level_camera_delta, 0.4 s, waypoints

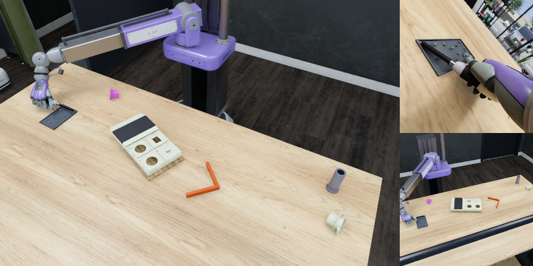R -730 1025 1189, 3 100 -1, -9 0 -100, 0, tips 63 98 78, 21 45 87, 5 36 82, -11 34 78, -28 38 73. Base. Camera 1021, 1 71 71, 100 -1 0

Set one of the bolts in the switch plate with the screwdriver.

R500496499501499503500t501498502i500498496m500499495r500499496l500500499 B500500500
